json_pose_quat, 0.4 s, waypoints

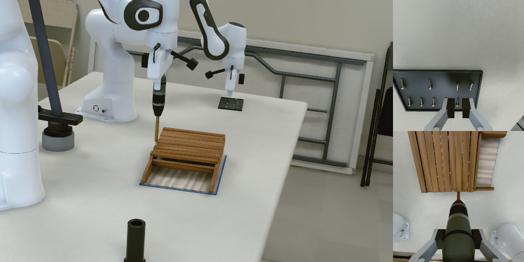R 327 -16 260, 0 1 -100, 11 -99 -1, 37. L 404 742 40, 0 0 -100, -14 99 0, 10. Camera 830 -1692 751, -21 92 -34, 97 25 8
{"right": {"position": [0.327, -0.016, 0.260], "rotation": [0.003, -0.998, -0.057, -0.002], "gripper": 0.037}, "left": {"position": [0.404, 0.742, 0.040], "rotation": [0.001, 0.072, -0.997, 0.000], "gripper": 0.010}}

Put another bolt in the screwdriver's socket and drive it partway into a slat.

{"right": {"position": [0.328, -0.018, 0.260], "rotation": [-0.001, -0.999, -0.054, -0.007], "gripper": 0.001}, "left": {"rotation": [0.002, 0.074, -0.997, 0.004]}}
